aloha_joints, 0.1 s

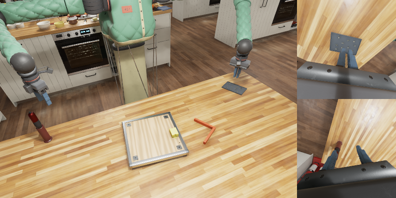R joints 74 93 -87 116 -95 77 76, 549 -622 284, 0 1 -100, 80 60 1, 60. L joints 82 78 -112 109 78 -62 -32, 602 550 119, 0 0 -100, -91 -41 0, 9. Torso joints 814. Base. Camera 1390 -357 821, -74 24 -63, 36 93 -7
[1.436, 1.363, -1.963, 1.896, 1.359, -1.083, -0.558, 0.08, 1.295, 1.620, -1.522, 2.022, -1.654, 1.351, 1.334, 0.55, 0.814, 0.000, 0.000, 0.000]

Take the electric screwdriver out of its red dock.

[1.436, 1.362, -1.963, 1.896, 1.359, -1.083, -0.558, 0.08, 1.271, 1.664, -1.515, 1.961, -1.632, 1.327, 1.305, 0.55, 0.814, 0.000, 0.000, 0.000]
